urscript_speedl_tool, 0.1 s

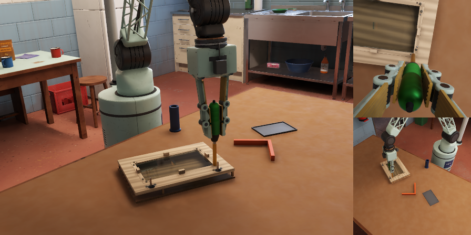R 90 414 1008, 2 100 -7, 94 1 35, 31. Base. Camera 574, -2 35 94, 100 5 0

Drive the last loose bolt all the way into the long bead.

speedl(in_tool([0.000, 0.000, 0.000, 0.00, 0.00, 0.00]), a=5)
rq_move(226)
set_base([0.000, 0.000, 0.00])
